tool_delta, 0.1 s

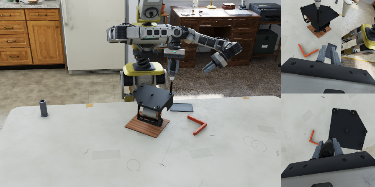R 197 693 1478, -4 94 -33, -99 0 14, 30. L 405 738 1595, -76 65 -10, -13 0 99, 17. Base. Camera 1037, 1 49 87, 100 -3 0

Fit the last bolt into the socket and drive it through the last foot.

R500499502500500500470 L500500500
